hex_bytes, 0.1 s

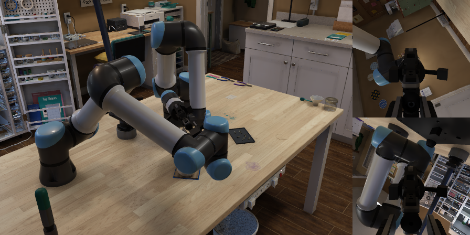R 44 619 1139, -29 0 96, -87 42 -26, 40. L 31 620 1184, 28 0 -96, 41 91 12, 22. Camera 855, -1 45 89, 100 2 0

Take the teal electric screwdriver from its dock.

7ED8247907F281D7E988B7FB80E7A47B382380BFFC
